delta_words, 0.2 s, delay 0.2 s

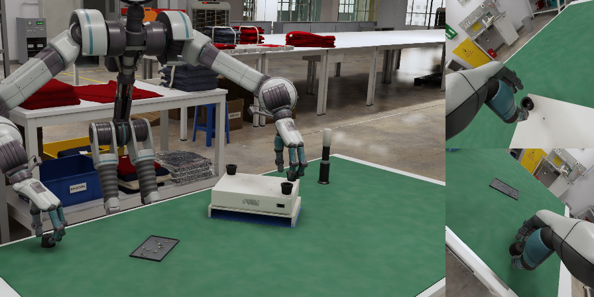R -499 679 1500, 0 100 0, 85 0 -52, 47, tips 21 24 153, 33 92 155, 9 92 154. L 228 534 1725, 0 100 0, -48 0 88, 56, tips 21 -20 153, 34 -96 155, 9 -96 155. Base. Camera 715, 1 26 97, 100 -3 0

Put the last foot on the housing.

R down 2 near 1 tipaway 0 close 12t500506500i500490500m500494500 L right 0 open 1t500500500i500500500m500500500 B500500500
